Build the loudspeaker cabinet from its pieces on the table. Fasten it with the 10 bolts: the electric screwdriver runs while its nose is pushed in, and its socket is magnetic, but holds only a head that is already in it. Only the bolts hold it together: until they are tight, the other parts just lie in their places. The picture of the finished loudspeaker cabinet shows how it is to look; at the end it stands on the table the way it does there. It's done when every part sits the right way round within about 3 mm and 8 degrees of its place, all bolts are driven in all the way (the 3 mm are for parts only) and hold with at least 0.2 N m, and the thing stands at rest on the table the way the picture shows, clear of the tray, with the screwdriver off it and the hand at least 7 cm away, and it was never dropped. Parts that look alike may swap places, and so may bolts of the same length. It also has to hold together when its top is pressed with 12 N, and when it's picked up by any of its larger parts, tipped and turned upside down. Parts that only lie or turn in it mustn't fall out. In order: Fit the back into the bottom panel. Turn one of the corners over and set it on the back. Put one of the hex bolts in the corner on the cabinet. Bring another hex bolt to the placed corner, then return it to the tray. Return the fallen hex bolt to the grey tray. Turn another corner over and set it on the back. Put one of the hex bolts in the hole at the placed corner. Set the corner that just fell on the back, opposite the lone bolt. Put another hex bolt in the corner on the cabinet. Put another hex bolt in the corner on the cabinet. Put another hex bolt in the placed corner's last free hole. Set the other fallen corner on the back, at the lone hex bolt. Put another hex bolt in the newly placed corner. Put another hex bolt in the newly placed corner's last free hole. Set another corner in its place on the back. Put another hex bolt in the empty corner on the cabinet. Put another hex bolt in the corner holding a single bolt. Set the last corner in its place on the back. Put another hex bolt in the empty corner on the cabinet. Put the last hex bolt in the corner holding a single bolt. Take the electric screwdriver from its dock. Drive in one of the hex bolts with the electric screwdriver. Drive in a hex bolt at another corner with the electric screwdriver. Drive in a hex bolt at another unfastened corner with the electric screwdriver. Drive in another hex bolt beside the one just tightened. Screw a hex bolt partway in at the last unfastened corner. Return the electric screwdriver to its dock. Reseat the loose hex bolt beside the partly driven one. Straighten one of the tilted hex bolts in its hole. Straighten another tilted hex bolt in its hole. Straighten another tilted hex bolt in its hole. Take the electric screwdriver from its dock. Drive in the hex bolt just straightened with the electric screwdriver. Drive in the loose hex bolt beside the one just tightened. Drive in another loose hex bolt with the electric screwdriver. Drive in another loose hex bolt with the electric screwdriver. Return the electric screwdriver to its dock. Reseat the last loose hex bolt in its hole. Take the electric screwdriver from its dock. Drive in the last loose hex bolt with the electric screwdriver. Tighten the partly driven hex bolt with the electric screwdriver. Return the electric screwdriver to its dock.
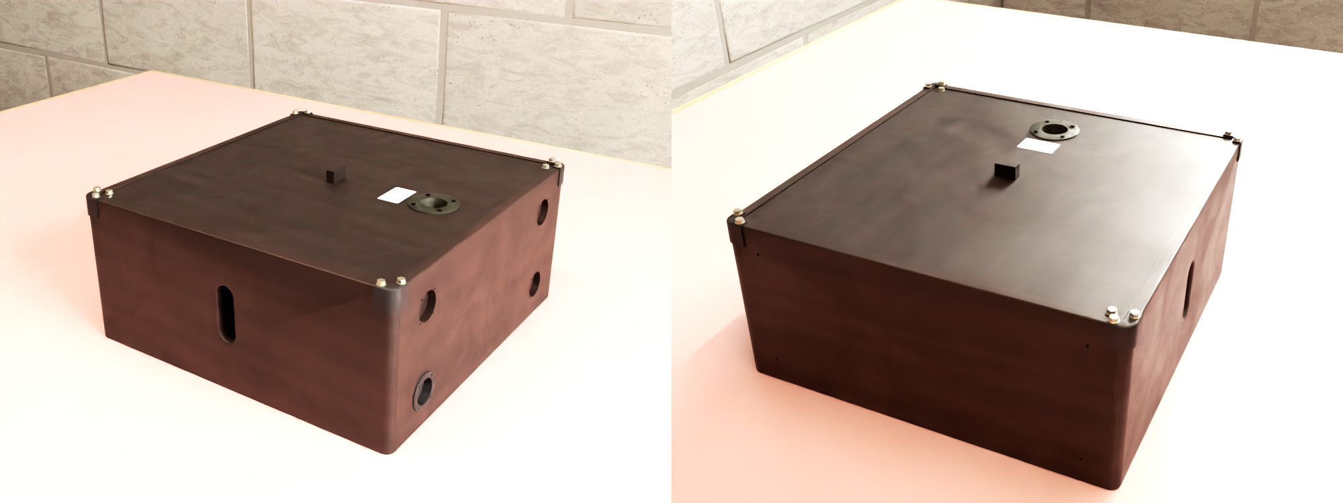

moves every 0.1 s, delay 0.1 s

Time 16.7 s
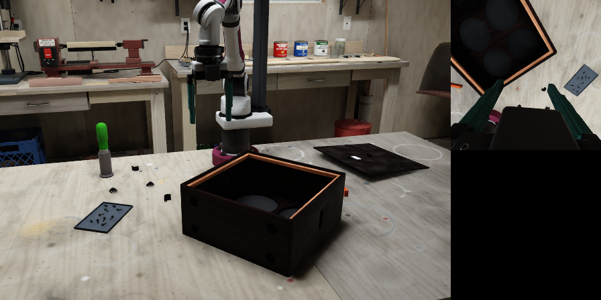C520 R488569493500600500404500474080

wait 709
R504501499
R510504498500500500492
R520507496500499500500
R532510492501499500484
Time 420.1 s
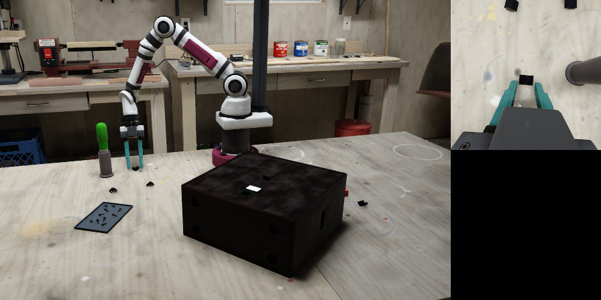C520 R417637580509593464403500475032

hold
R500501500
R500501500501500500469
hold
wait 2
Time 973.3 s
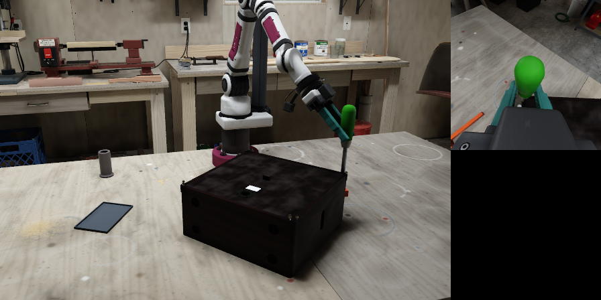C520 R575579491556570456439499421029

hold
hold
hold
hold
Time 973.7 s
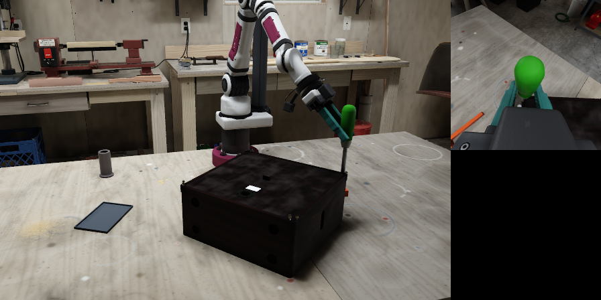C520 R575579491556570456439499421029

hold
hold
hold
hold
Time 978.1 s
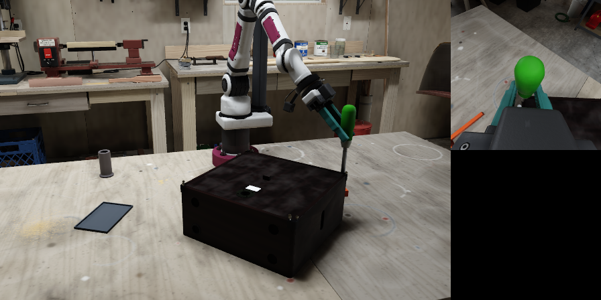C520 R575579491556570456439499421029

hold
hold
hold
hold
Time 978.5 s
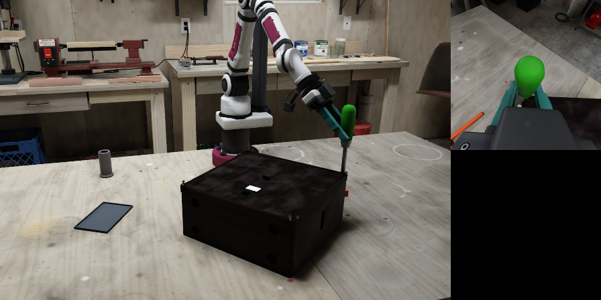C520 R575579491556570456439499421029

hold
hold
hold
R500502501
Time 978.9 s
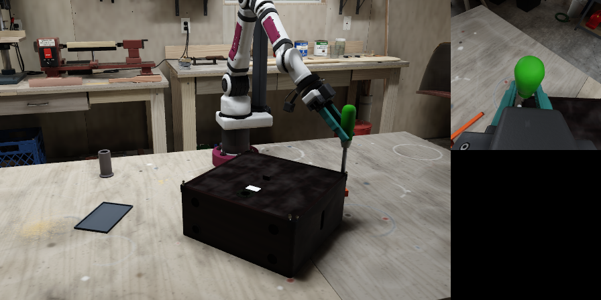C520 R575579491556570456439499421029

R500501501
R500498501
R500496500
R500493500
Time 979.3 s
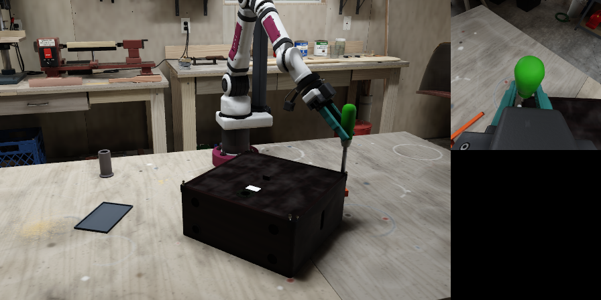C520 R575579491556570457439499421029

R500490501
R498489496500502500500
R496490489500506501500
R490491479502513501500
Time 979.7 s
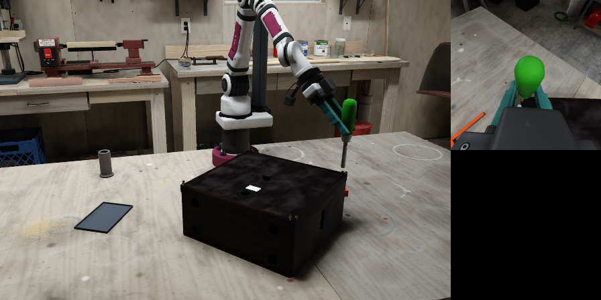C520 R575575490555571456438500422029

R484492469503520502500
R479493461502526502500
R476493455501529502500
R473493453501530501500
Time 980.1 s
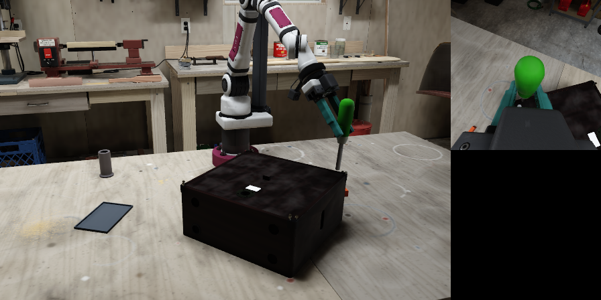C520 R567572475537575445417501445029

R470494453500531501500
R468495453498532501500
R468497453498532501500
R467499455497531501500
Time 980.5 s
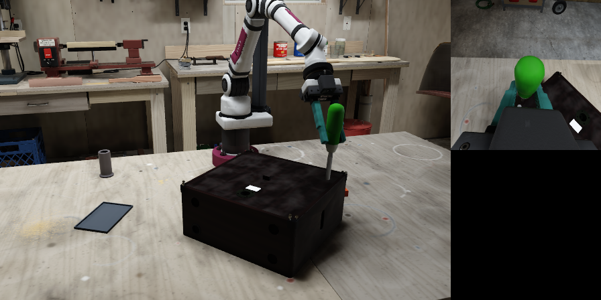C520 R555570455508576435401500487029

R466501458496530501500
R466503460495528501500
R466504461495527501500
R473505468496522501500
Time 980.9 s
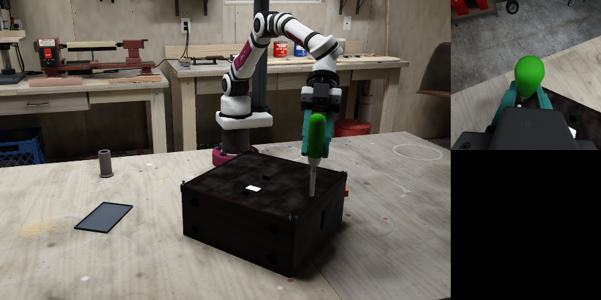C520 R540571437479573435405499531029

R482506478497515501500
R489505488498509501500
R495504495
hold
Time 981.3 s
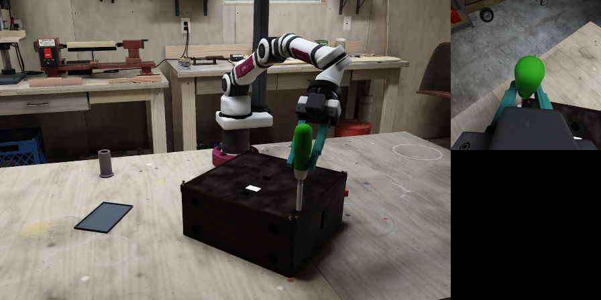C520 R533574429465571439413500549029

R500501500
hold
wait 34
R500500500
R499502500
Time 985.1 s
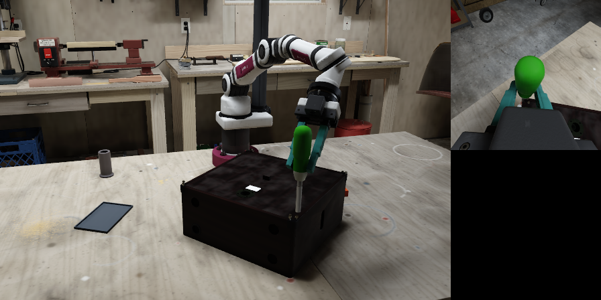C520 R533574428465571439413499549029

R499504500
R499503500
R500503500
R500503500
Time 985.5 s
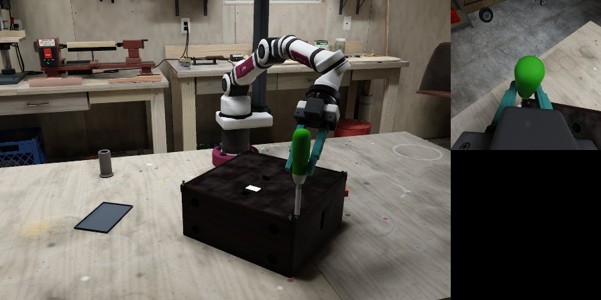C520 R532576428465571439413499549029

R500503500
R500502500
R500501501
R500502501
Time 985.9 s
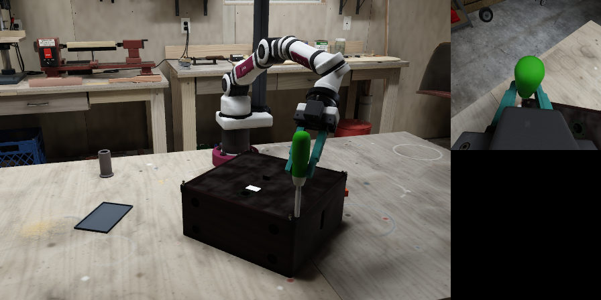C520 R532577428465571439413499549029

hold
R500503500
hold
R500503501
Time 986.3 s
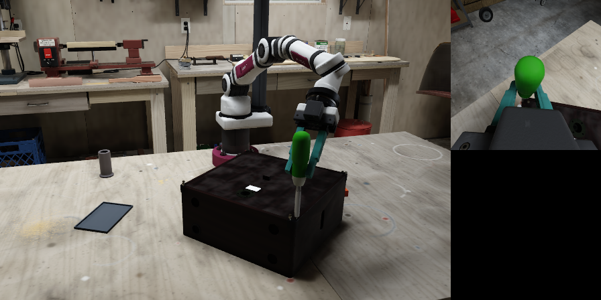C520 R532577429465571439413499549029

hold
R499503500
hold
hold
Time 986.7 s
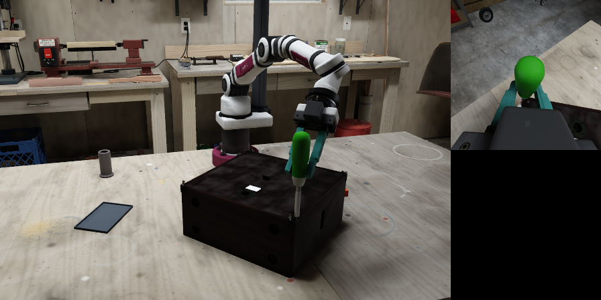C520 R532577429465571439413500549029

hold
R500503499
hold
hold
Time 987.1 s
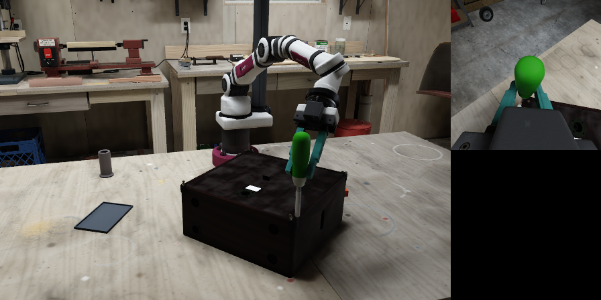C520 R532577429465571439413500549029

hold
R499503499
hold
R499504499
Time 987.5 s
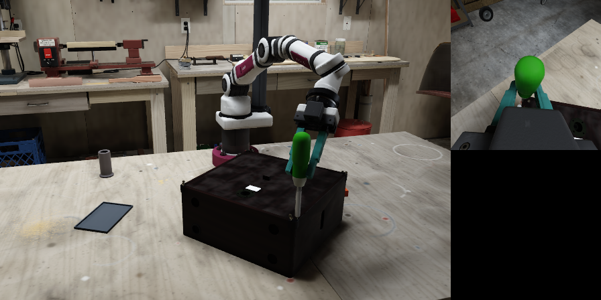C520 R532578429465571439413500549029

hold
R498503499
hold
hold
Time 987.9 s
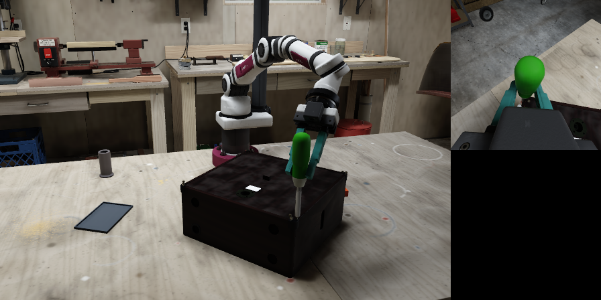C520 R532578429466571439413500549029

R499504500
hold
hold
hold
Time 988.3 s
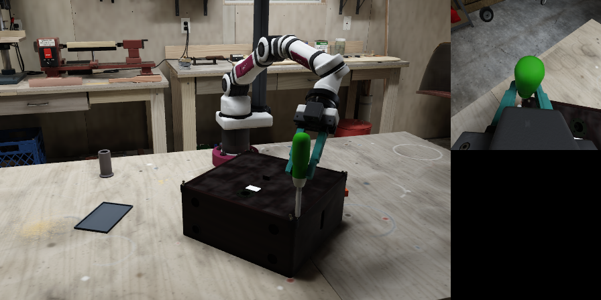C520 R532578429466571439413500549029

R499504499
hold
hold
R498504499
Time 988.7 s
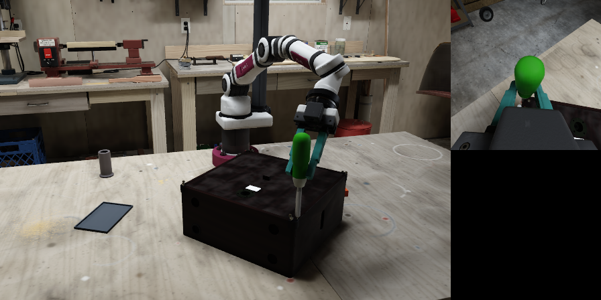C520 R533578429466571439413500549029

hold
R498505499
hold
R499505500
